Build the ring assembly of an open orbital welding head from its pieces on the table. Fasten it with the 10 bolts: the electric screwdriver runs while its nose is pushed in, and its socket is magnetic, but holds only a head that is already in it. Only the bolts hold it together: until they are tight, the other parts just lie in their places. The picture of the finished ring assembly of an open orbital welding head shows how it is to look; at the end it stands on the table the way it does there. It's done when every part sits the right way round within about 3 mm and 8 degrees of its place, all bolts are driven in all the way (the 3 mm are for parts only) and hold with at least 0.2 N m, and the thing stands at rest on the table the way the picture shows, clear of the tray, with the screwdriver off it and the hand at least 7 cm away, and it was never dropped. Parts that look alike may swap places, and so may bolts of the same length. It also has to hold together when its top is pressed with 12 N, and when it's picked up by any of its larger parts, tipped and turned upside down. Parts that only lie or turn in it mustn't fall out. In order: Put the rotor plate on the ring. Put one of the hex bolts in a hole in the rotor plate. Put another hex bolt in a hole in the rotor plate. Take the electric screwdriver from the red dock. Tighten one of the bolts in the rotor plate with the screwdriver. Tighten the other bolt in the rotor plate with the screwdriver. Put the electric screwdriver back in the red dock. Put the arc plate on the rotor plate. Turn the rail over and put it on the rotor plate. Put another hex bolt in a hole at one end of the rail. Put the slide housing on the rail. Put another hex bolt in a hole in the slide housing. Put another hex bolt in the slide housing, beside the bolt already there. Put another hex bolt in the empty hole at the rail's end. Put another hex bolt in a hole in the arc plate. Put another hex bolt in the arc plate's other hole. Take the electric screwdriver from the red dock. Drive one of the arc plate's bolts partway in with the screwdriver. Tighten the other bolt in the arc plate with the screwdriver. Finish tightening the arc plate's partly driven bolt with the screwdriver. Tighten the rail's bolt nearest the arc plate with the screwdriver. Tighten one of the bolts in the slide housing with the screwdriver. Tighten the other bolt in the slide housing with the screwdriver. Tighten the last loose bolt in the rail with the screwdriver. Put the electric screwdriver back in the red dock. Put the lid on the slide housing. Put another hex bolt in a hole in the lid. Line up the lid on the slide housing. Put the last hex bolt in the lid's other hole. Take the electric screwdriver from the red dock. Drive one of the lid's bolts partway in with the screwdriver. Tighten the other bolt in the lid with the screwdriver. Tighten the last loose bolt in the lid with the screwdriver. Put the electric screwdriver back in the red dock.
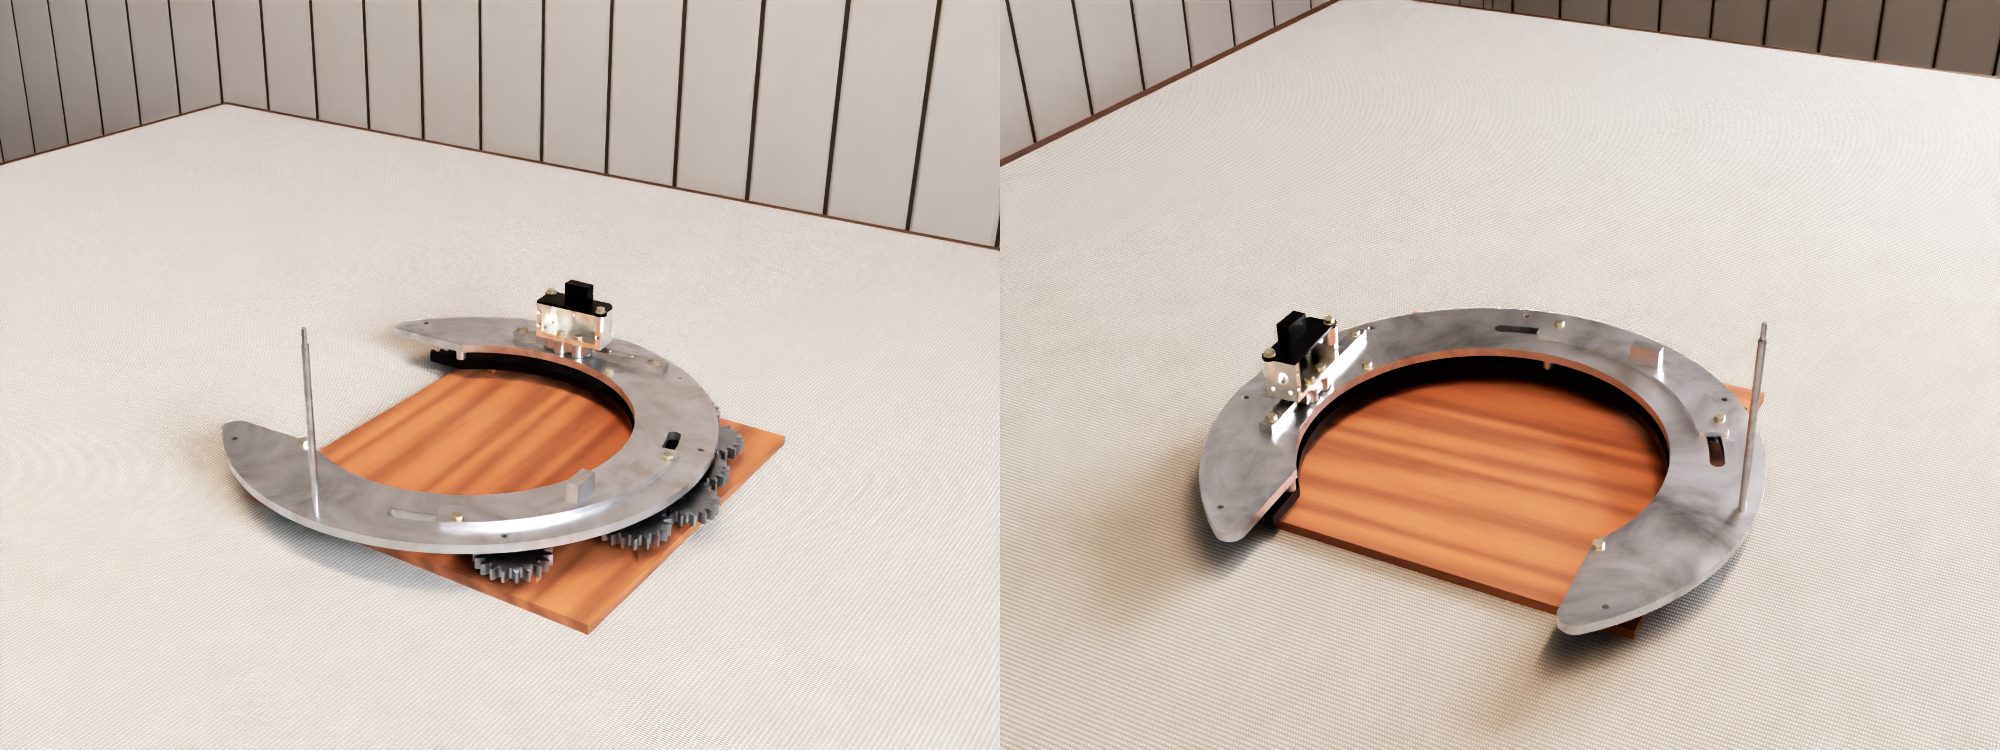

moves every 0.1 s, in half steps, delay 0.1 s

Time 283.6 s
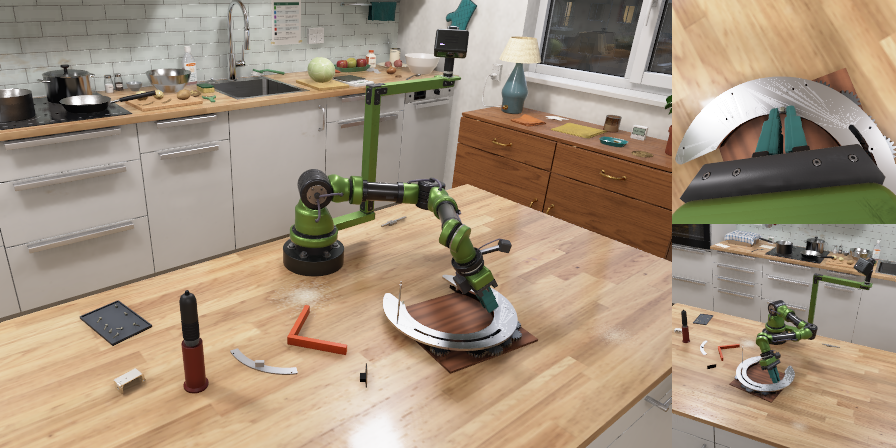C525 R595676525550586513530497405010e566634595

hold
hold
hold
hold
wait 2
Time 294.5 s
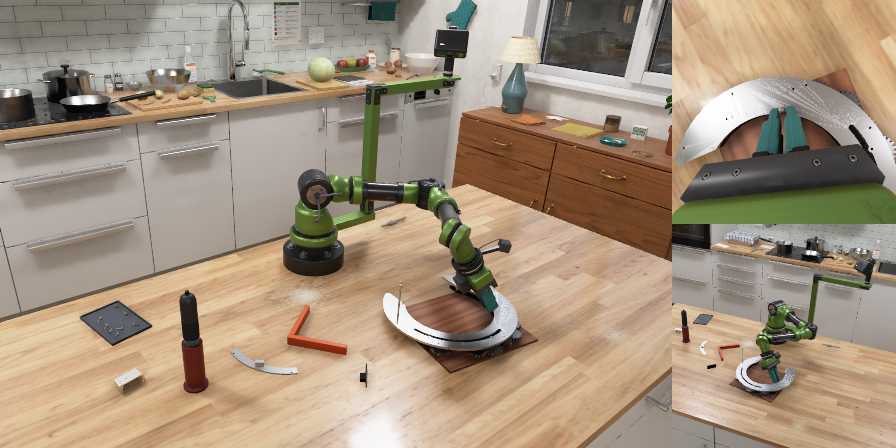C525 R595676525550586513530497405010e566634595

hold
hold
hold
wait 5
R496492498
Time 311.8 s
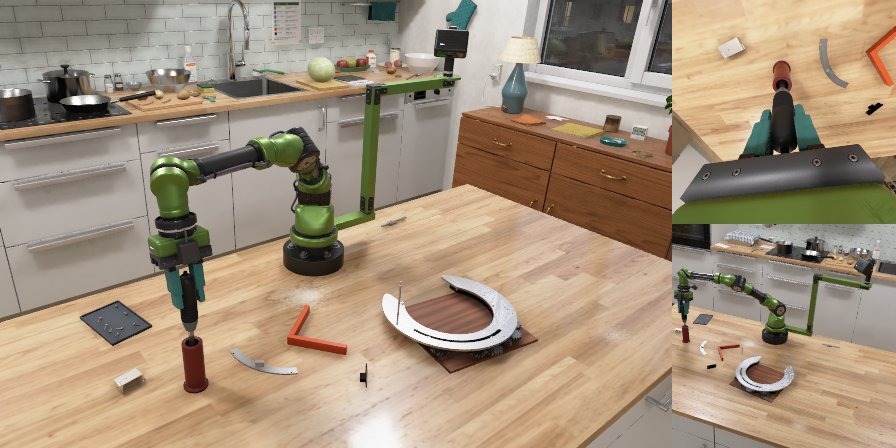C525 R436635460509599488579500561031e481584527

R508422503500496500500
R515420511500492500500
R536444523500484500500
R561478537500474500500
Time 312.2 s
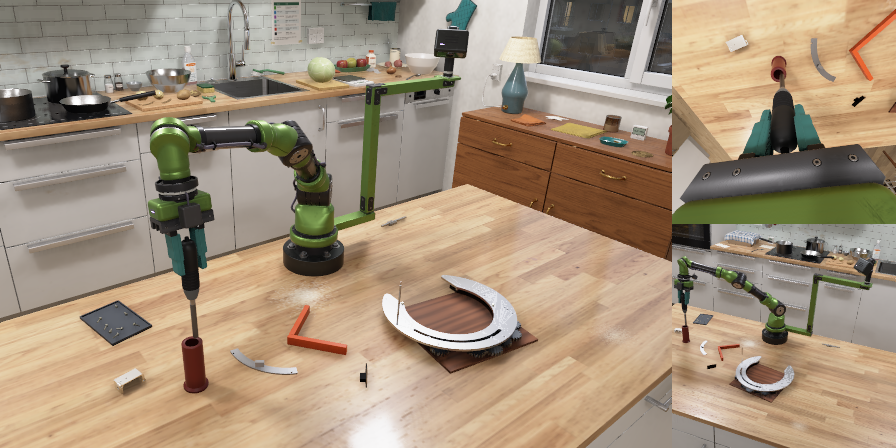C525 R439618462510599488576501565031e477582529

R577500542500468500500e573448544
R581506544500468500500
R583508543502470500500
R587508541502472500500
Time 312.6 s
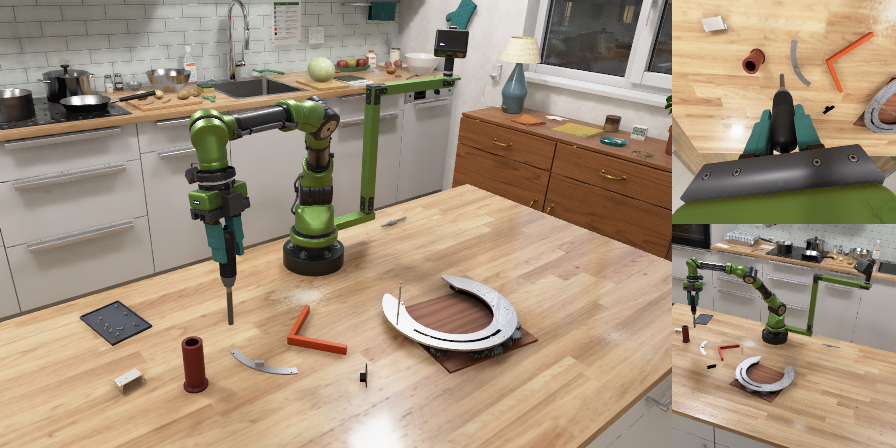C525 R456618471512599490559501580031e490571539

R589508541502472500500
R589506539500472498500e532470557
R589504537500472498500
R590504535500474500500
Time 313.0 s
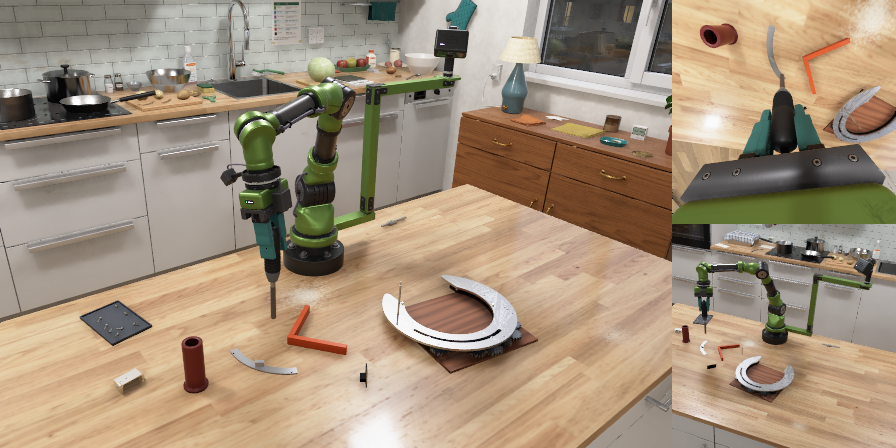C525 R476620479514599493540501591031e499563553

R588504535502474500500
R588502535502472500500
R587502537500470500500
R587502537500470498500
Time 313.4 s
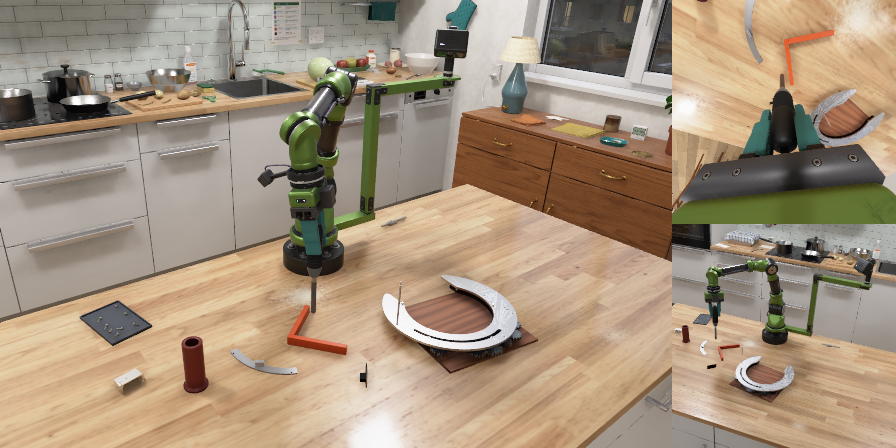C525 R496621487515599497520500598031e501558564

R585502537500468498500
R585500539500466500500
R583500539500466500500
R581502540500464500500
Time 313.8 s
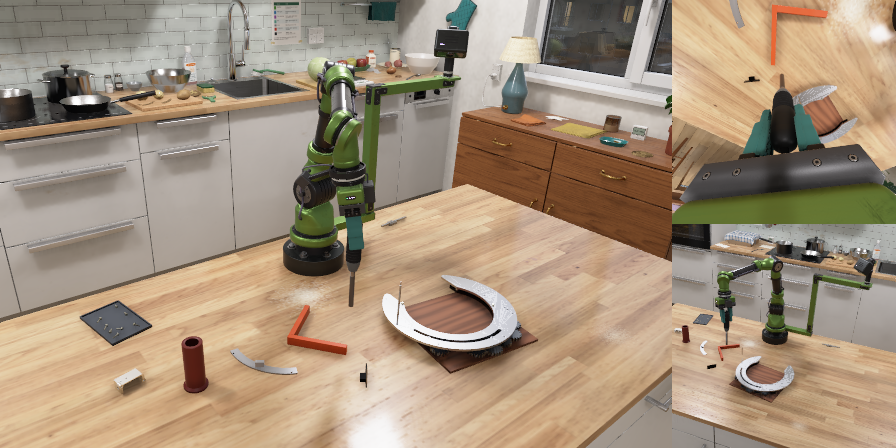C525 R515622495515599500495500600031e501556572

R577506546502462500500
R572506550502462498500
R562510555500464498500
R550514558500466500500
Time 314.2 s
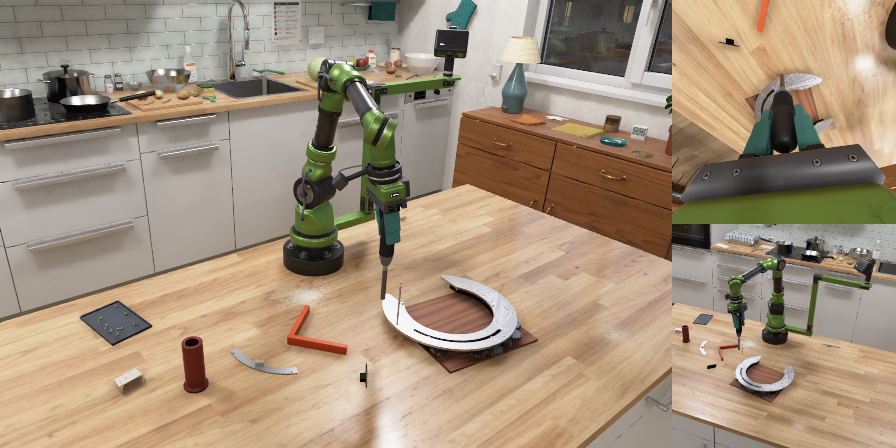C525 R532623506515599505467500594031e500555575

R540518557500470500500
R532522557500474500500
R524524550500478500500
R521524542500482500500
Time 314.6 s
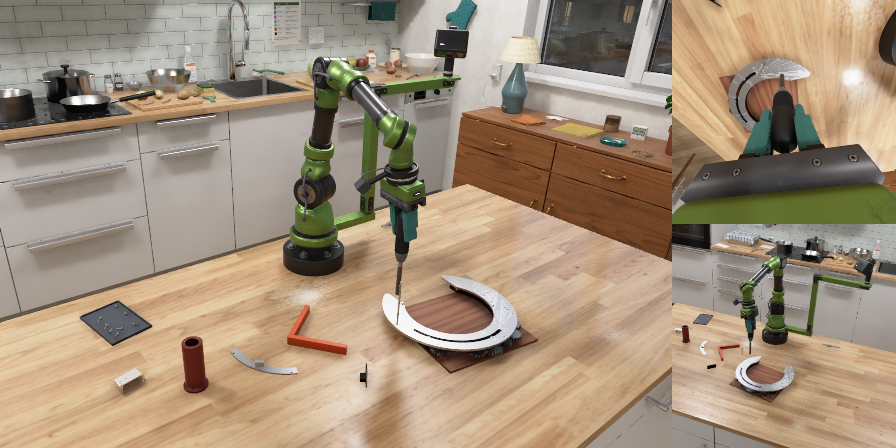C525 R540628518513599508447500584031e497554580

R516526529502486500500
R513524519502490500500
R507520511
R502516504
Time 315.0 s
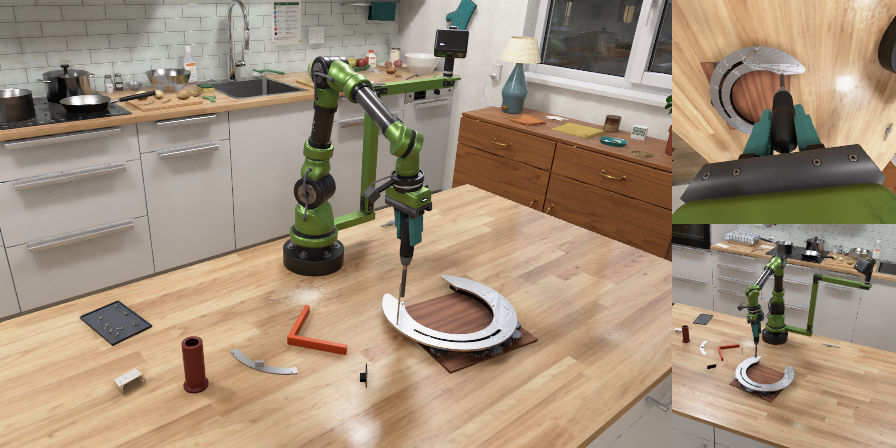C525 R543634524512599510439499579031e497553581

R500508500
hold
hold
R500500500
hold
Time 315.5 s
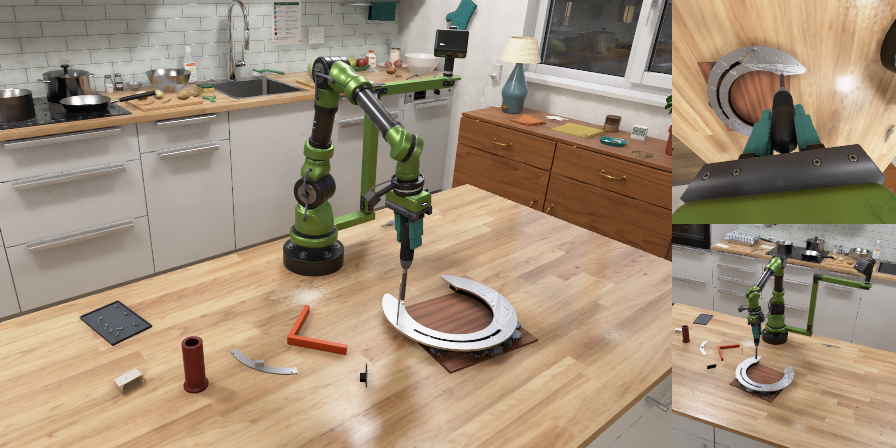C525 R544636524512599510439499579031e497554581

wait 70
R500500500
R500502500
R500506500
R500506498
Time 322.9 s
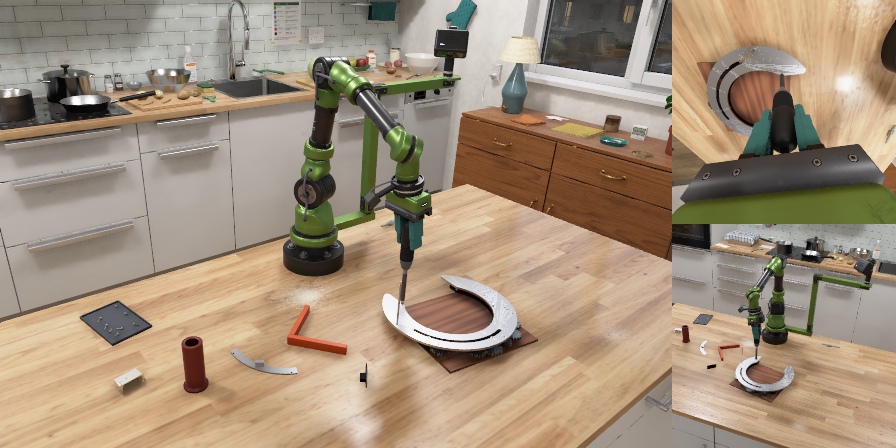C525 R544636524512599510439500579031e497554581

R500506498
R500506500
R500504500
R500504500
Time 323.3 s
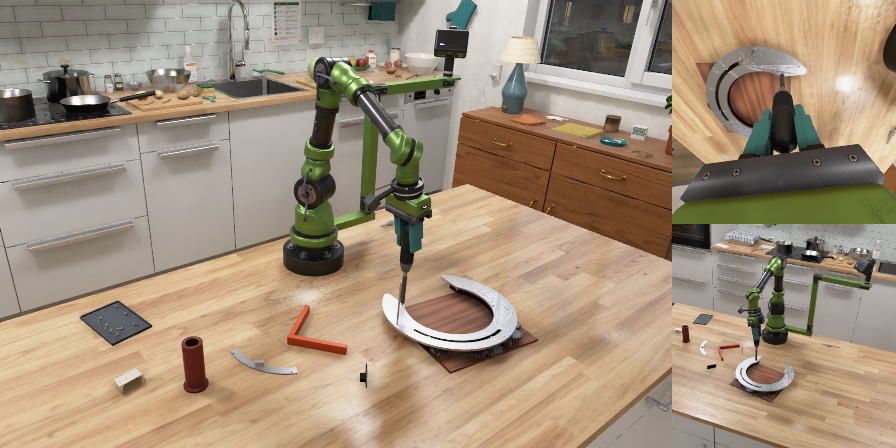C525 R544638524512599510439500579031e498554580

R500504502
R500504504
hold
R500504504
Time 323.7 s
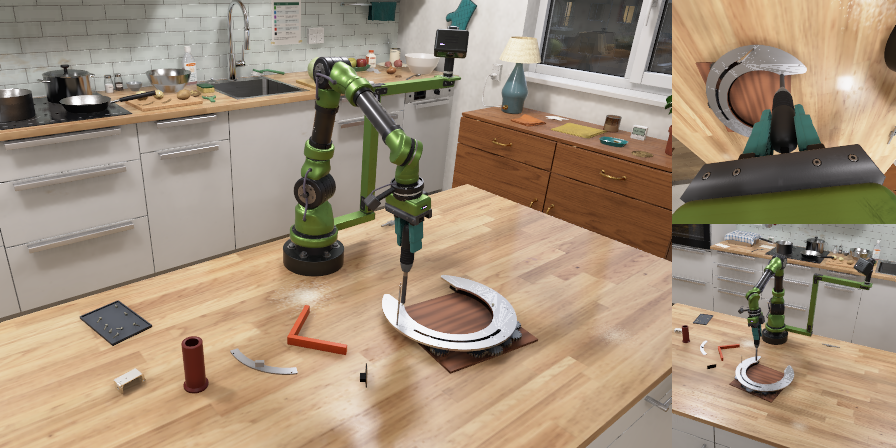C525 R544638524513599510439500579031e498554580

hold
hold
hold
hold
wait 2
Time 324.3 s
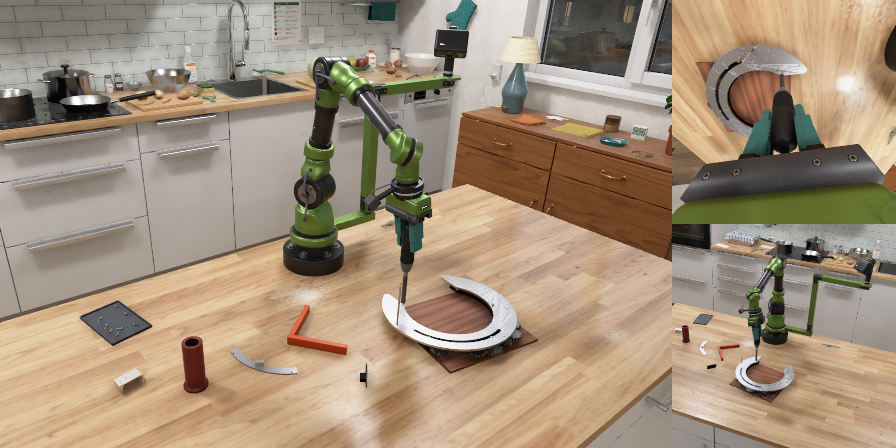C525 R544638524513599509439500579031e497554581

hold
R498508504
hold
R500508502
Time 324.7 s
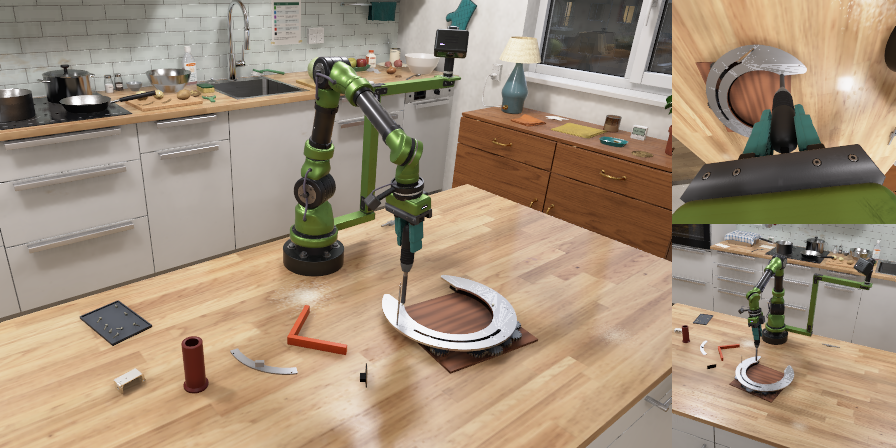C525 R544638524513599509439501579031e497554581

R500510502
hold
R498510504
hold
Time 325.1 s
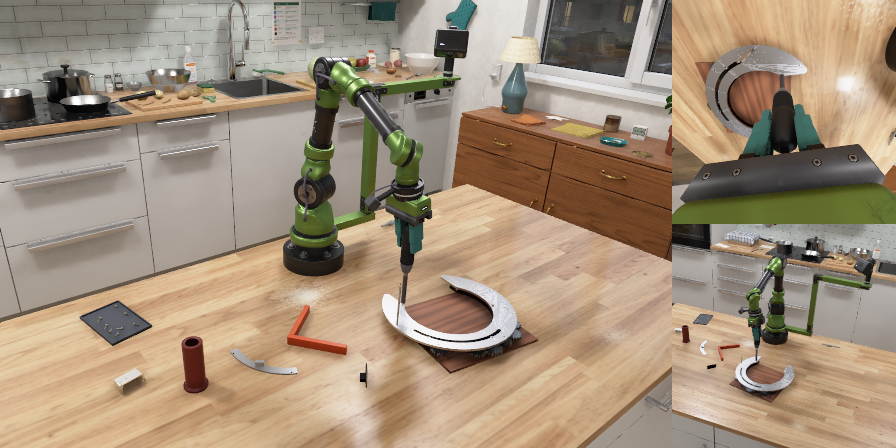C525 R544638524513599509439500579031e498554580

hold
R500510502
hold
R498510504
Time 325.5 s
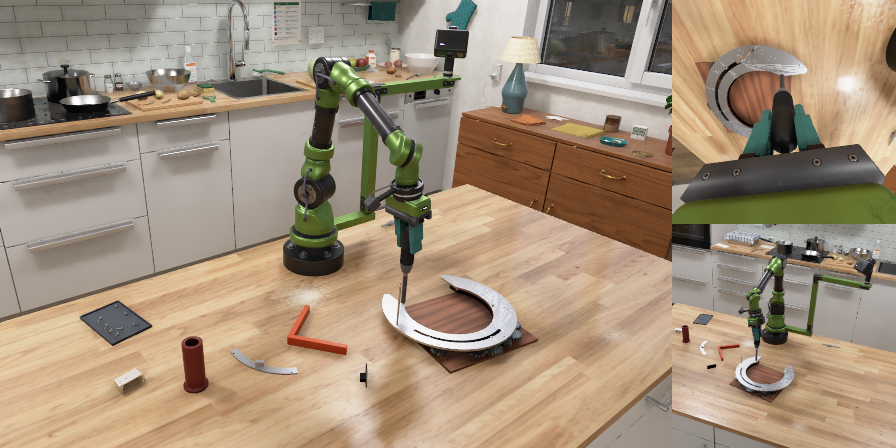C525 R544639524513599509439500579031e498554580

R498510504
hold
hold
hold
hold
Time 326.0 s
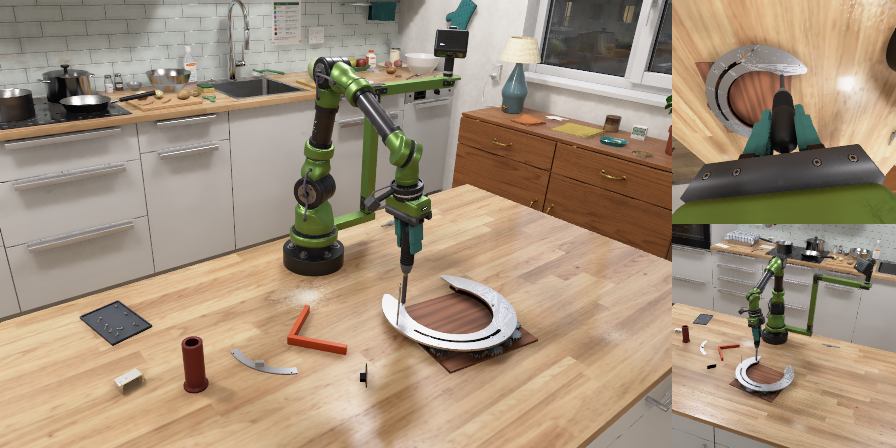C525 R544639524513599509439501579031e498554580

hold
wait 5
Re495500492
hold
hold
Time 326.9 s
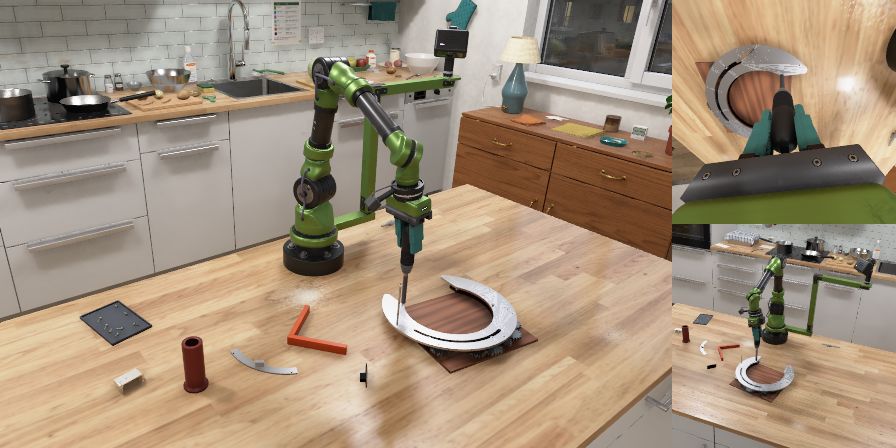C525 R544639524513599509439501579030e497554580

hold
hold
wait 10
R498512504
hold
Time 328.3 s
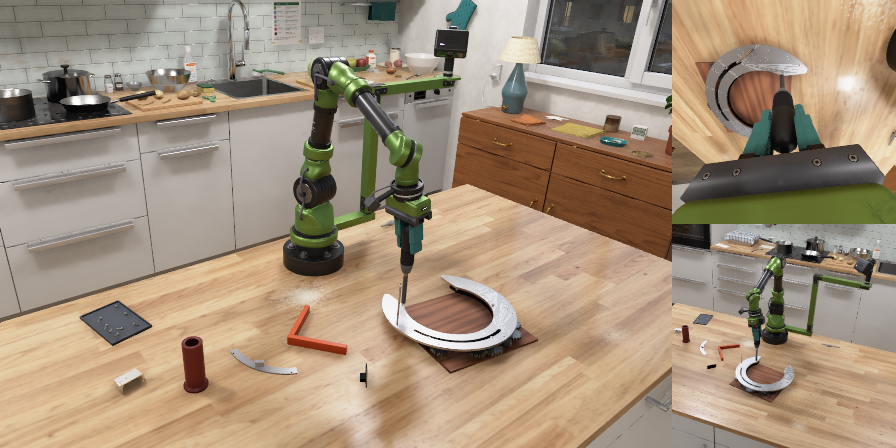C525 R544639524513599509439501579030e497554580

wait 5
R498510504
R498504504
R498498504
R498498504
R498498504
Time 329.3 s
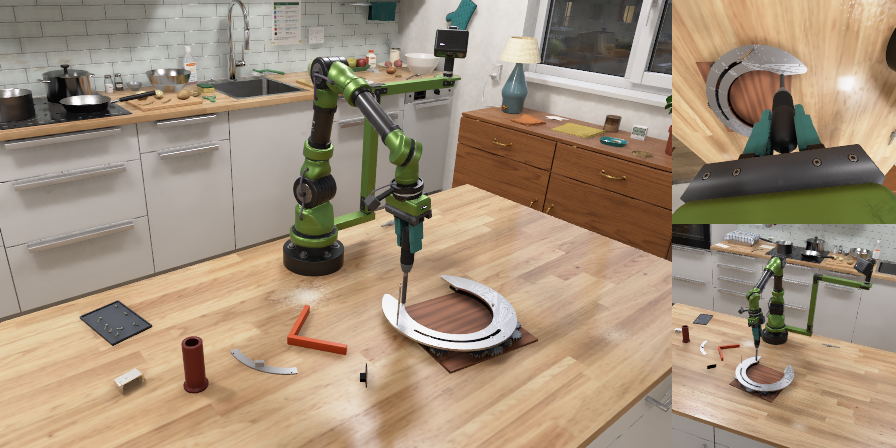C525 R544638524513599509439501579030e496554580

R498498504
R500498502
hold
hold
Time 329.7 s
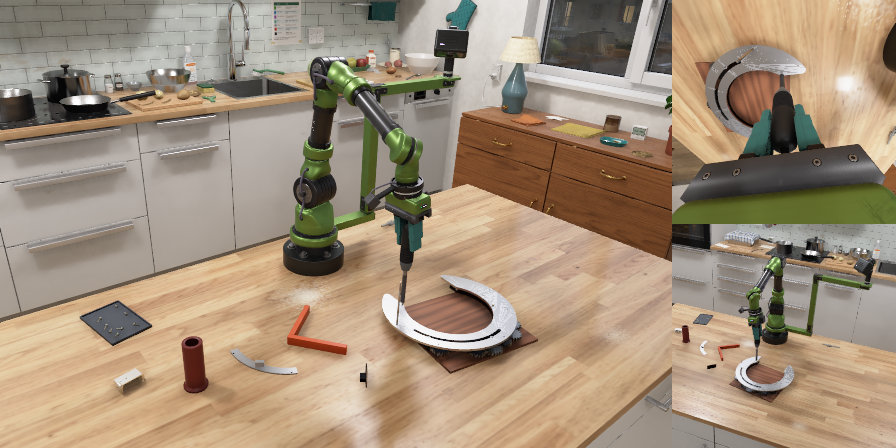C525 R544637525512599510439500579030e496553580

R500498502
hold
hold
hold
